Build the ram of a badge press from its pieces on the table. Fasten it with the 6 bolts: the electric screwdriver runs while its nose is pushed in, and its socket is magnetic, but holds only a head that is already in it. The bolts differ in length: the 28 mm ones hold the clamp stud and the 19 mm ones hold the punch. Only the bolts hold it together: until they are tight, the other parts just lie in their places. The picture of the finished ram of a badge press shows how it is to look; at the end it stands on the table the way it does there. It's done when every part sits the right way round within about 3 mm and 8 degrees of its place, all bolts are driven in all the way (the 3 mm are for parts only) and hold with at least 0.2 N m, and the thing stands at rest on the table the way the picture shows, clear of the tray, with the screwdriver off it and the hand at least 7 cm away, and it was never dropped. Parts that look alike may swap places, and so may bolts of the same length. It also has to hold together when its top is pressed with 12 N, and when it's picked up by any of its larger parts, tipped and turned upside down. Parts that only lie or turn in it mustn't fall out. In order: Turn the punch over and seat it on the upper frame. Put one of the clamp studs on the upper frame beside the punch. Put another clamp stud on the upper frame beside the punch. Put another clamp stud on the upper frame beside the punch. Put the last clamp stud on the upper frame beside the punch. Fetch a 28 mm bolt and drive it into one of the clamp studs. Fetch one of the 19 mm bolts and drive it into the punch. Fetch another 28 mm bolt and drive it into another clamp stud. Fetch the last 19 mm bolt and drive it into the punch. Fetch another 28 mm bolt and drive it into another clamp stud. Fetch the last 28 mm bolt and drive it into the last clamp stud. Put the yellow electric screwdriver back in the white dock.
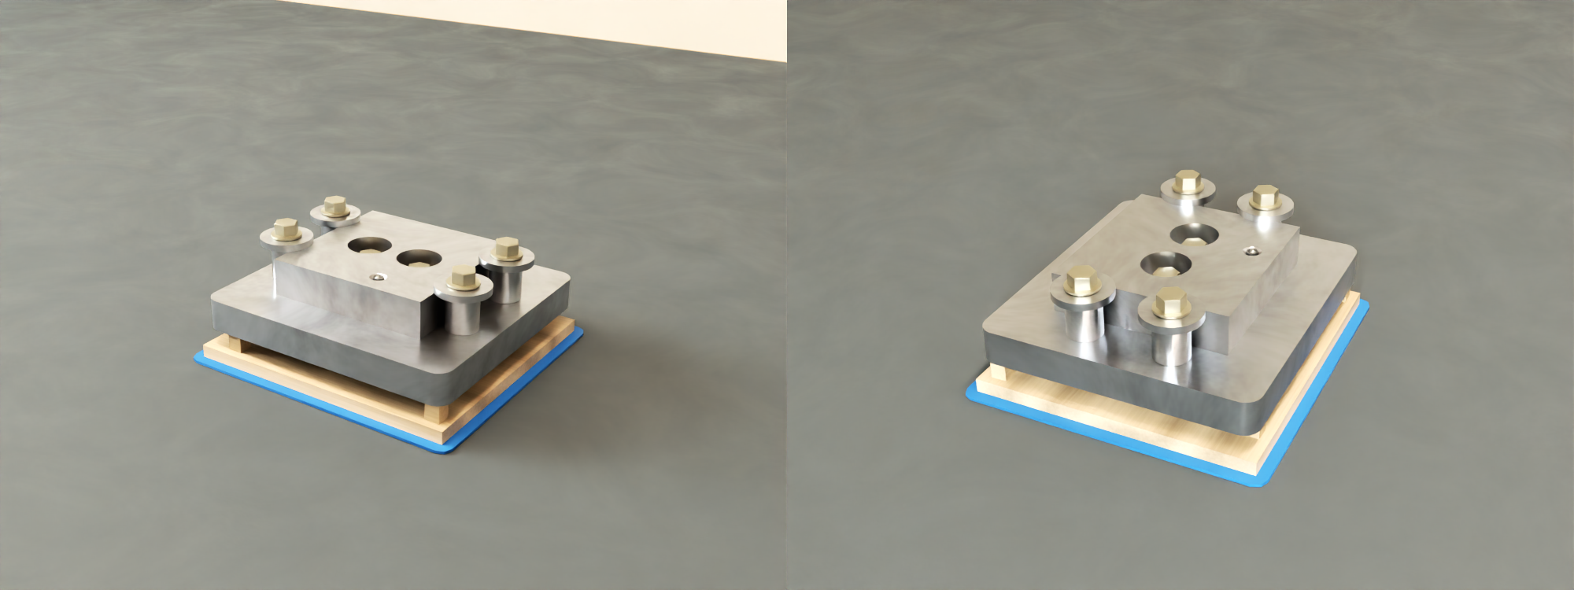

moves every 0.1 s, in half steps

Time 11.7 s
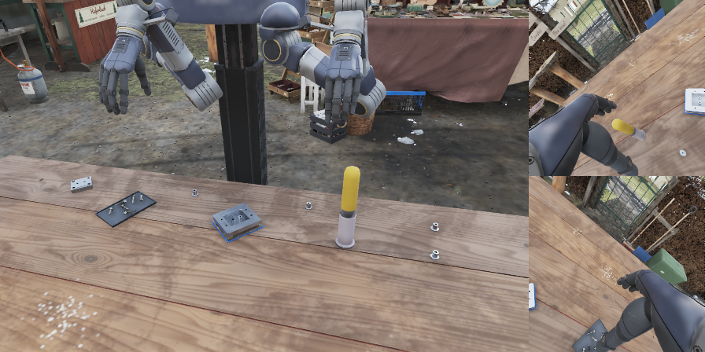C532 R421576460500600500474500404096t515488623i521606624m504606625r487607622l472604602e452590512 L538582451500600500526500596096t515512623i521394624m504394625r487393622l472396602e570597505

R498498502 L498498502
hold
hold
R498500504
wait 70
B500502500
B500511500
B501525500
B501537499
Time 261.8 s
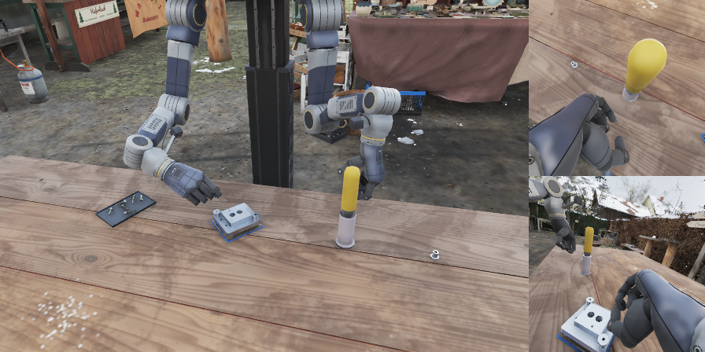C532 R465639446561579505557461428002t518534606i519557608m507545564r490542558l479541552e423613535 L549638450443579523451445568015t518474606i517432608m506457574r490460566l479461559e542619521

R514508484490484531500 L584516462487506471500
R515508486492484531500 L582518458485504472500
R515510486492484533500 L579518455485504472500
R514512484492484533500 L577522451487504471500
R514512484492484531500 L572524445487506471500
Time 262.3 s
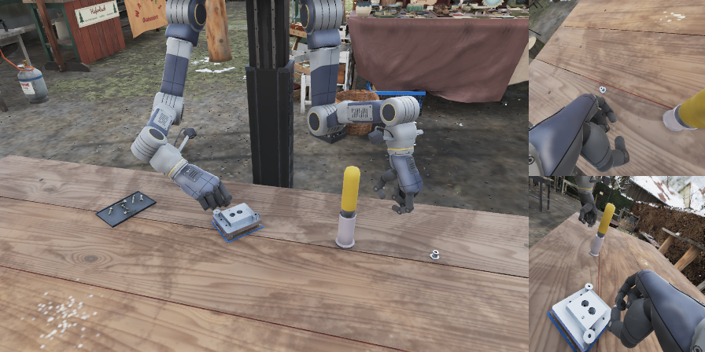C532 R468643440530595505579478443002t518534606i519557608m507545564r490542558l479541552e421608526 L575645437469594514443470577015t518474606i517432608m506457574r490460566l479461559e545617515

R516514486492484531500 L570524442485506472500
R516518486491484529500 L569524440485504474500
R515520488493486525500 L566528440487504473500
R511524491495490523500 L560530445487504475500t500499500
R507528495496492515500 L549526454488504479500
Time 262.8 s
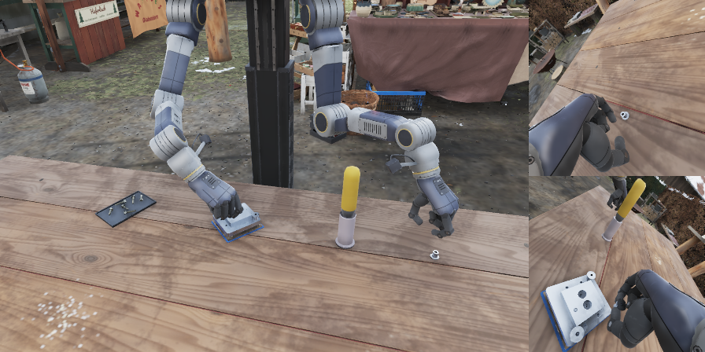C532 R471649436504600501589497455002t518534606i519557608m507545564r490542558l479541552e423604518 L595653420493600504443492582015t518474606i517432608m506457574r490460566l479461559e549615507

R504526500497496508500 L538520467490502485500e517494488
R498520502 L520516482495500491500
R498514502498500500500 L507512493
L498506498498500498500
hold
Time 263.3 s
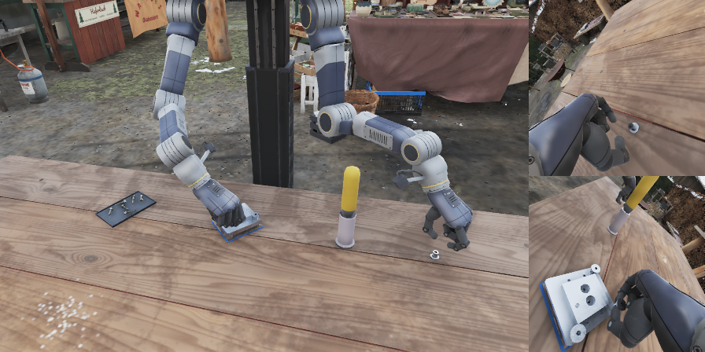C532 R471655435500600500590500457002t518534606i519557608m507545564r490542558l479541552e424604518 L601657415500600500443500582014t518474606i517432608m506457574r490460566l479461559e551614506

hold
hold
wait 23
R500502502 L496502498
R502508502 L489508495
R502514502 L485516492
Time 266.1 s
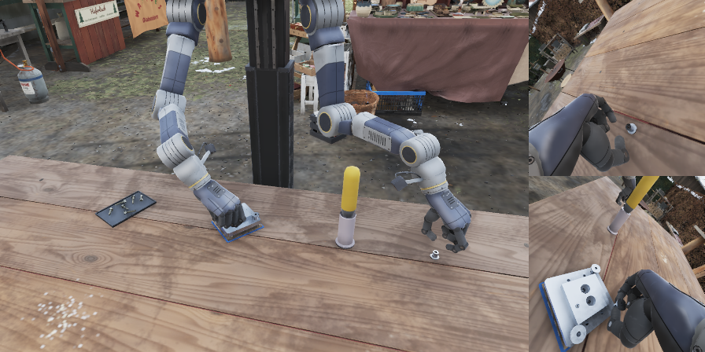C532 R471655435500600499590499457002t518534606i519557608m507545564r490542558l479541552e424604518 L600658415500600500443500582014t518474606i517432608m506457574r490460566l479461559e551614506

R500518500 L483522490
R498518500 L487522493
R498512500 L492520497
R498508502 L496514500
L498508500
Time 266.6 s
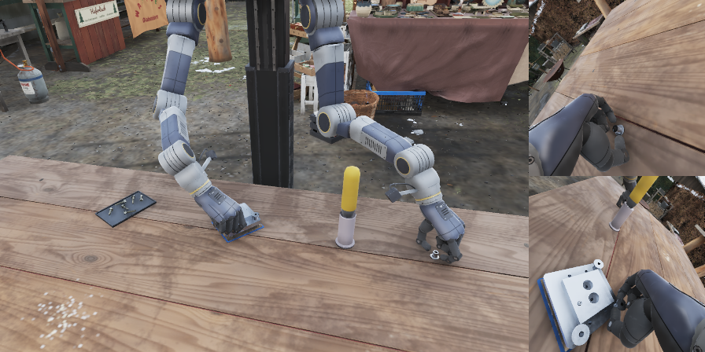C532 R471659435500600499590500457002t518534606i519557608m507545564r490542558l479541552e425604517 L597664412500600500443500582014t518473606i517432608m506457574r490460566l479461559e550614505

R500500502
hold
hold
Ri500498499 Lt500496500i501505500
Rt500501500i500499500
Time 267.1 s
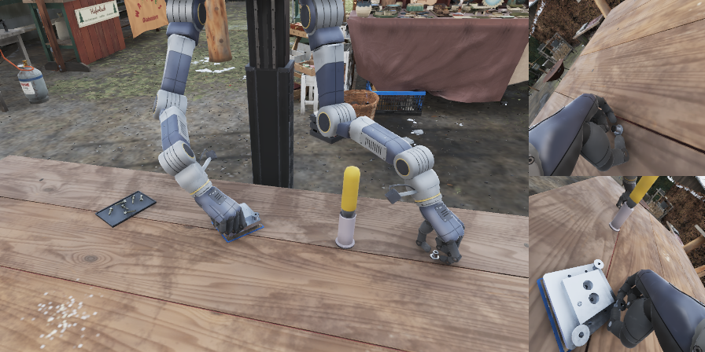C532 R472660435500600499590499457002t518534606i519557608m507545564r490542558l479541552e425604517 L597665412500600500443500582011t518472607i518434608m506457574r490460566l479461559e550614505

Rt500499500i500501500 Lt500496500i500505500
Rt500497501i500502500 Li500503500
Rt500497501i500503500 Lt500498500
Rt500498500 Lt500502500
Lt500499499i500504499m500500499r500500498l500500499
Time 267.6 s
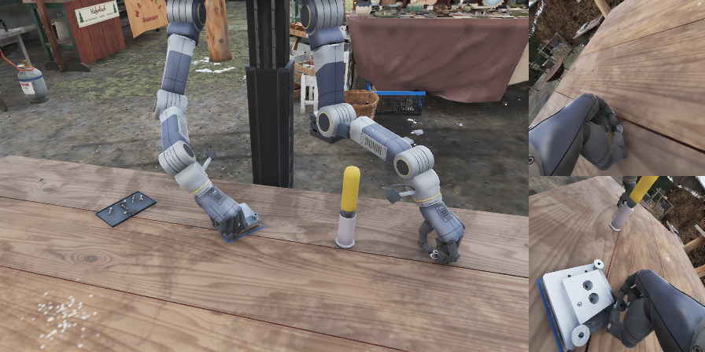C532 R472660435500600499590499457005t518532606i519559607m507545564r490542558l479541552e425604517 L597665412500600500443500582006t518469607i518438608m506457574r490460566l479461559e550614505

Lt500498498i500504498m500500497r500500497l501500497
Rt500494499i499507500m500500502r500500501l500499501 Lt500498499m500500497
Rt499492500i498511500m500499505r500500503 Lt500498499i500503499m500500497r500500497
Rt499494500i498512500m500500506r500499504l501497503 Lt500498500i500503500m500500497r500500497l500500498
Rt499499500i498509500m500500506r500500504l500499505 Lm500500497l500500498
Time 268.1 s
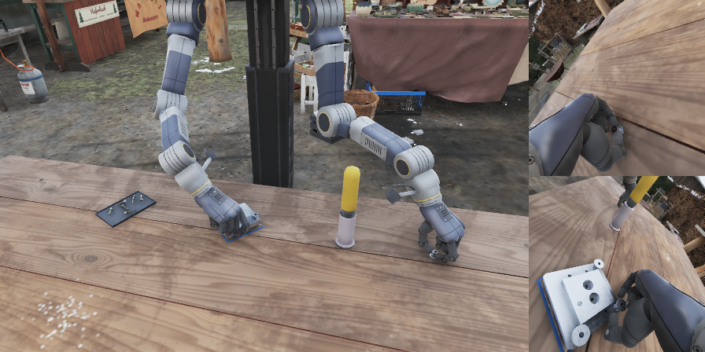C532 R472660435500600499590500457018t517524606i517571607m507544570r490541561l479539554e425604517 L597665412500600500443500582001t518466605i519443607m506457569r490460561l479461556e550614505

Rt500501500i500501500m500499505r500500503 Lt500497499i500503499m500500497r500500497l500500498
Ri500497500r500500502l500500503 Li500504499m500500497l500499498
Rr500500502l500500502 Lr500499498
Li501504499m500499498l500499499
Rr500500502l500500501 Li501504498r500499499l500499499
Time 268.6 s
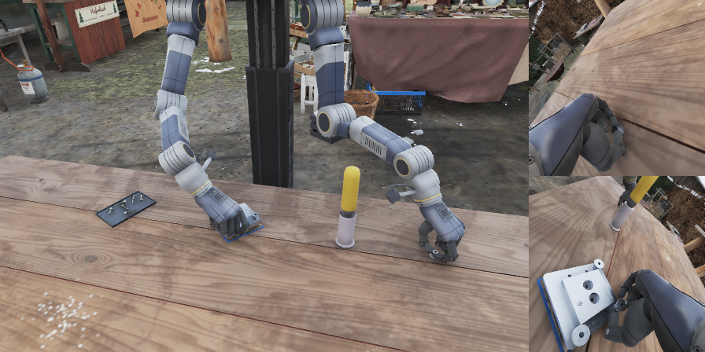C532 R472660435500600499590499457016t517525606i517569607m507543573r490542564l479539559e425604517 L597664412500600500443500582001t518466605i519443608m506456565r490459559l479459553e550614505

Rm499500501r500499502 Lt500498499r500499499
hold
Lr500499499
Rm500501500
hold
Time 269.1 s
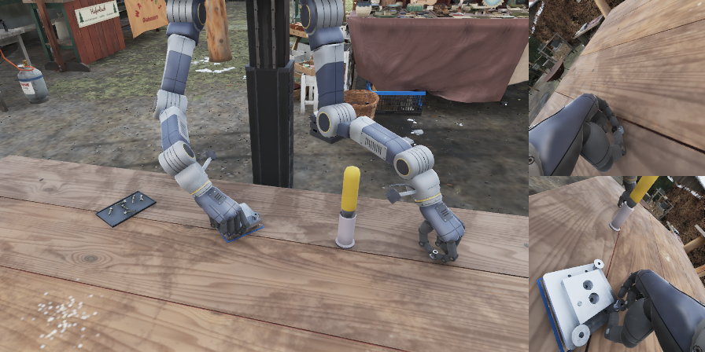C532 R472660435500600499590499457016t517526606i517569607m506543574r490541566l479539559e425604517 L597664412500600500443500582001t518466606i519443608m506456565r490458557l479459552e550614505

hold
hold
Ri500499500
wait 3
Lt500498500
hold
hold
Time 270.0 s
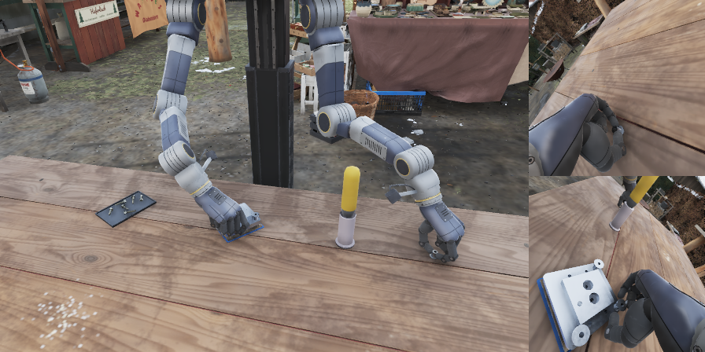C532 R472660435500600499590499457016t517526606i517568607m506544574r490541566l479539559e425604517 L597664412500600500443500582001t517466606i519443607m506456565r490458557l479459552e550614505

hold
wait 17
Lt501497499
hold
hold
hold
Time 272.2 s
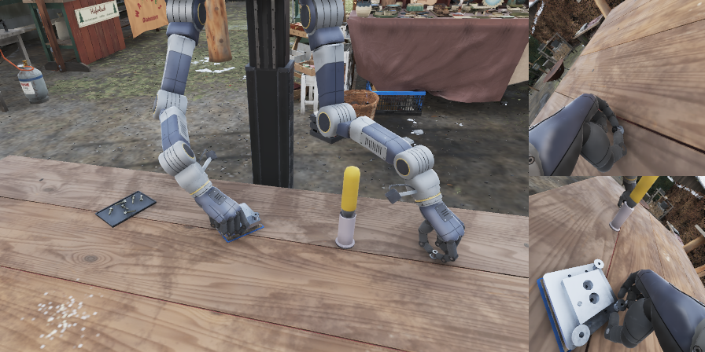C532 R472660435500600499590499457016t517526606i517568607m506544574r490541566l479539559e425604517 L597664412500600500443500582001t518466606i519443607m506456565r490458557l479459552e550614505

hold
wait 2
R498496502 L498494502
R498492502 L500486502
R498486502 L498474504i501505498
R498476504 L497460508500500502500
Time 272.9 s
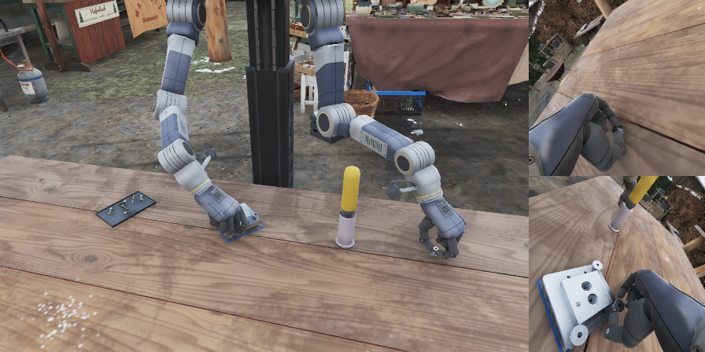C532 R472658435500600499590499457016t517526606i517568607m506544574r490541566l479539559e425604517 L597661413500600500443500582001t518466606i519444608m506456565r490458557l479459552e550614505

R498466504 L486456520503500506500
R496458504502502496500 L471456532505498511500
R493456509503504490500 L455462544508496517500
R487458514504508483500 L444466553510496521500
R484468518507512475500 L436468560511496523500
